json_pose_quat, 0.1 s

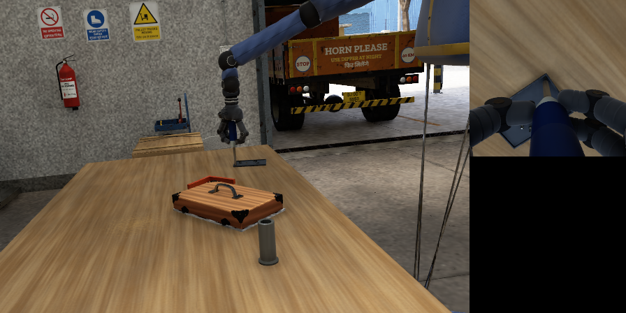R 842 -465 867, 3 -4 -100, 82 -57 5, 20, tips 0 -22 157, 15 19 159, -15 22 160. Base. Camera 542 1303 1222, 16 -96 -23, -99 -15 -8
{"arm": {"position": [0.842, -0.465, 0.867], "rotation": [0.025, 0.885, 0.466, 0.007], "gripper": 0.020, "thumb": [0.000, -0.022, 0.157], "index": [0.015, 0.019, 0.159], "middle": [-0.015, 0.022, 0.160]}, "base": [0.000, 0.000, 0.000]}

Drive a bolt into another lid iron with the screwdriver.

{"arm": {"position": [0.839, -0.469, 0.874], "rotation": [0.025, 0.885, 0.465, 0.008], "gripper": 0.005, "thumb": [0.000, -0.008, 0.150], "index": [0.015, 0.009, 0.155], "middle": [-0.015, 0.006, 0.152]}}
